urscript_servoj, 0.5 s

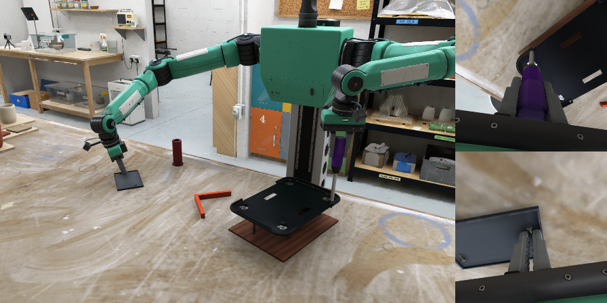R joints 67 55 -89 60 -82 79 41, 605 -518 19, -20 16 -97, -62 -78 0, 6. L joints 106 55 -109 109 -81 82 79, 544 290 252, -4 -2 -100, 46 -89 0, 29. Torso joints 654. Base. Camera 1539 510 650, -80 -47 -38, -51 86 1
servoj([1.1775, 0.9532, -1.5522, 1.0416, -1.4300, 1.3866, 0.7142]) # right
rq_move(241) # right
servoj([1.8500, 0.9681, -1.9079, 1.9025, -1.4104, 1.4277, 1.3723]) # left
rq_move(189) # left
set_torso([0.654])
set_base([0.000, 0.000, 0.0000])

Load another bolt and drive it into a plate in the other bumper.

servoj([1.1728, 0.9494, -1.5523, 1.0338, -1.4296, 1.3824, 0.7097]) # right
rq_move(248) # right
servoj([1.8462, 0.9692, -1.9082, 1.9045, -1.4136, 1.4238, 1.3739]) # left
rq_move(255) # left
